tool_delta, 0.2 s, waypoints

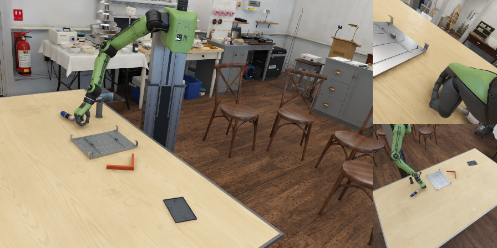R -483 888 1779, 8 100 -4, -59 1 -81, 0, tips 18 39 106, 20 51 108, 7 44 65, -10 42 57. Base. Camera 1657, 6 40 91, 99 -15 0

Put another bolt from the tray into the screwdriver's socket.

R499505500500501500500t500503498i500497498m500500500r500499501 B500500500
